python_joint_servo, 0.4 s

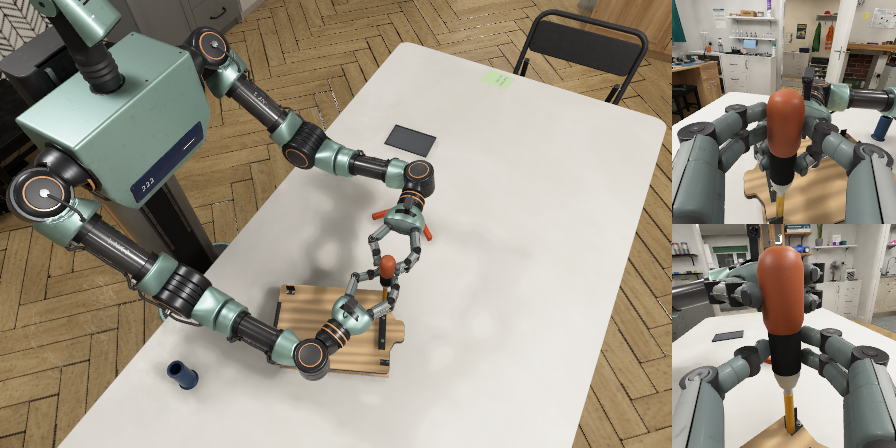R joints 40 -5 50 87 -76 0, 659 39 207, 19 98 2, 98 -19 -1, 22, tips 0 -19 144, 12 21 146, -12 21 146. L joints 42 5 58 91 -84 10, 662 52 255, 15 -99 -4, -99 -15 0, 27, tips 0 23 145, 12 -21 146, -12 -21 146. Torso joints 671. Base. Camera 831 -374 1088, -32 46 -83, 86 51 -5
right.servo_j([0.692, -0.086, 0.880, 1.527, -1.325, 0.007])
right.gripper.move(0.022)
right.move_thumb(0.000, -0.019, 0.144)
right.move_index(0.012, 0.021, 0.146)
right.move_middle(-0.012, 0.021, 0.146)
left.servo_j([0.736, 0.088, 1.004, 1.580, -1.474, 0.169])
left.gripper.move(0.027)
left.move_thumb(0.000, 0.023, 0.145)
left.move_index(0.012, -0.021, 0.146)
left.move_middle(-0.012, -0.021, 0.146)
torso.move(0.671)
base.move(0.000, 0.000, 0.000)

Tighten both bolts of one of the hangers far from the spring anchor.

right.servo_j([0.716, -0.084, 0.837, 1.533, -1.346, -0.010])
right.gripper.move(0.008)
right.move_thumb(0.000, -0.008, 0.140)
right.move_index(0.012, 0.011, 0.142)
right.move_middle(-0.012, 0.011, 0.142)
left.servo_j([0.714, 0.089, 1.045, 1.577, -1.452, 0.191])
left.gripper.move(0.012)
left.move_thumb(0.000, -0.009, 0.129)
left.move_index(0.012, 0.004, 0.135)
left.move_middle(-0.012, 0.004, 0.136)
